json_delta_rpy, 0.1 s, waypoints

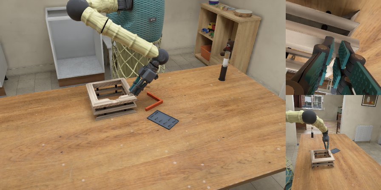R 688 -376 123, -6 -63 -77, 99 -13 3, 11. Base. Camera 1705 -862 816, -74 39 -54, 46 89 1

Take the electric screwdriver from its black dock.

{"arm": {"position": {"x": -0.1, "y": 0.2, "z": 4.2}, "rotation": {"roll": 0.7, "pitch": 0.2, "yaw": 0.2}}, "base": {"forward": 0.0, "left": 0.0, "turn_left": -0.1}}
